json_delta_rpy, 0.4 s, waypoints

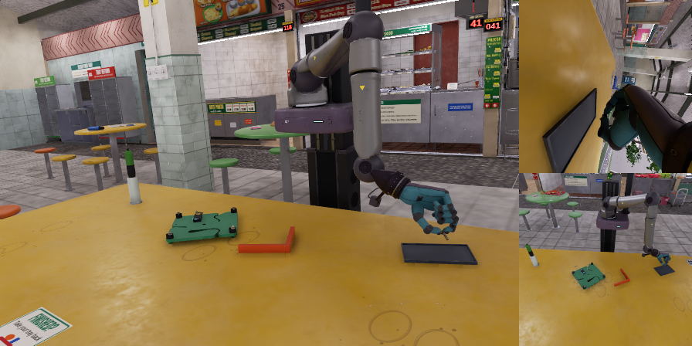R 353 513 46, 54 57 -62, -72 70 1, 0, tips 17 34 106, 19 56 108, 6 43 70, -10 40 63, -21 39 57. Base. Camera 1289 724 421, -77 -60 -22, -60 80 -8

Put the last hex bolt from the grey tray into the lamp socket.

{"arm": {"position": {"x": 27.5, "y": -166.3, "z": 8.5}, "rotation": {"roll": -22.6, "pitch": -4.0, "yaw": -2.9}, "thumb": {"thumb_x": 0.0, "thumb_y": 0.7, "thumb_z": -0.6}, "index": {"index_x": 0.0, "index_y": -2.1, "index_z": -1.0}, "middle": {"middle_x": -0.1, "middle_y": -0.1, "middle_z": 0.5}, "ring": {"ring_x": 0.0, "ring_y": 0.1, "ring_z": -0.1}, "little": {"little_x": 0.2, "little_y": 0.0, "little_z": -0.1}}, "base": {"forward": 0.0, "left": -0.1, "turn_left": 0.0}}
